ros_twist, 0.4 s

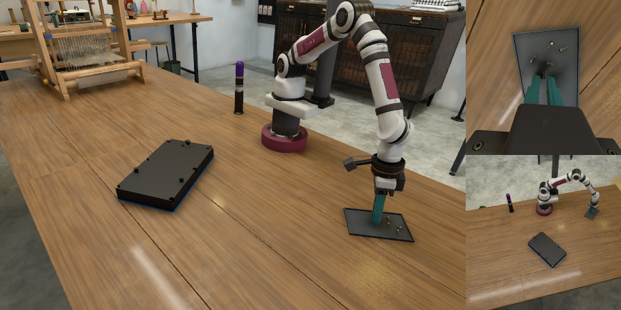R 153 434 16, -4 8 -100, 88 48 0, 10. Camera 803 615 538, -57 -64 -52, -75 66 1

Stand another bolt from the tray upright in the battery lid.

twist: {linear: {x: 0.001, y: 0.000, z: 0.001}, angular: {x: 0.00, y: 0.00, z: 0.00}}
gripper: {position: 0.000}
